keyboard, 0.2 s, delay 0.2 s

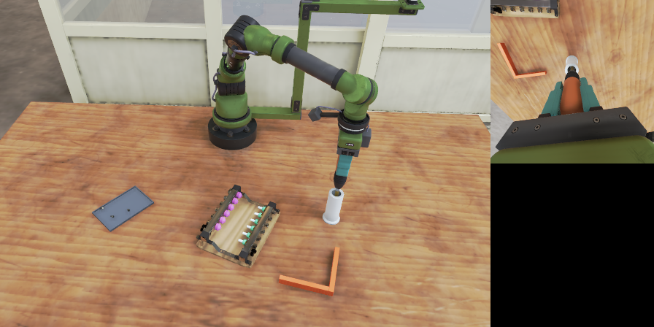R 241 682 735, -1 100 0, 22 0 97, 32. Camera 884, 0 68 74, 100 0 0

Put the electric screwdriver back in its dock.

> f8 x16
